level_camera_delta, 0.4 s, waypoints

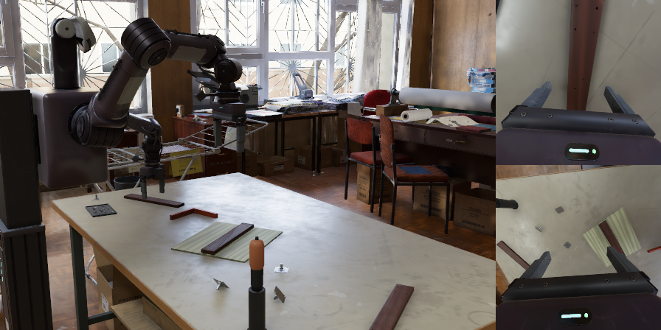R -55 270 1530, 0 100 0, -55 0 84, 110. L -410 611 2275, 0 100 -1, 52 1 86, 104. Base. Camera 651, 0 21 98, 100 0 0

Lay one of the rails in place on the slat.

R500500500500500500500 L498524502500500500500
